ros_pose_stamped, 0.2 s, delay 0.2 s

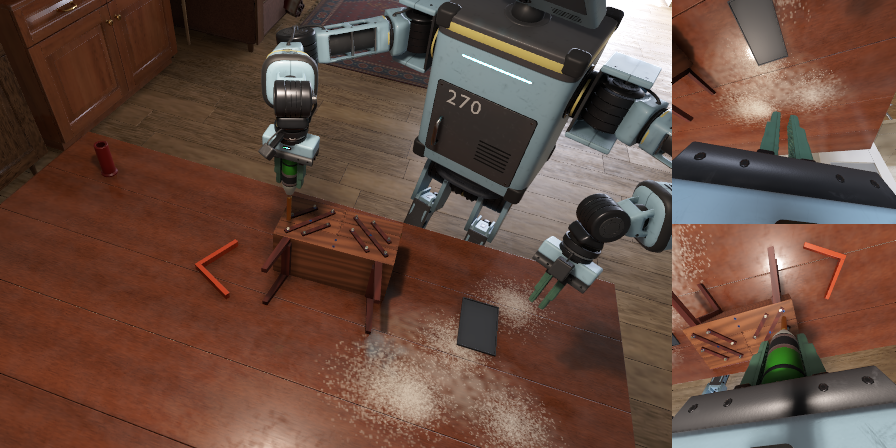R 528 -244 309, -1 -1 -100, 35 -94 0, 37. L 406 328 252, 34 -5 -94, 17 98 1, 12. Base. Camera 1142 270 1019, -59 -36 -73, -60 79 9
right_pose: {position: {x: 0.5275, y: -0.2439, z: 0.3089}, orientation: {x: 0.984, y: 0.176, z: -0.005, w: 0.003}}
right_gripper: {position: 0.0373}
left_pose: {position: {x: 0.4064, y: 0.3285, z: 0.2521}, orientation: {x: 0.087, y: 0.981, z: -0.012, w: 0.174}}
left_gripper: {position: 0.0120}
base: {forward: 0.0000, left: 0.0000, turn_left: 0.000}

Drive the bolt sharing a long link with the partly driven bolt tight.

right_pose: {position: {x: 0.5385, y: -0.2349, z: 0.3033}, orientation: {x: 0.984, y: 0.177, z: -0.004, w: 0.002}}
right_gripper: {position: 0.0000}
left_pose: {position: {x: 0.4062, y: 0.3285, z: 0.2522}, orientation: {x: 0.087, y: 0.981, z: -0.012, w: 0.174}}
base: {forward: 0.0000, left: -0.0002, turn_left: 0.000}
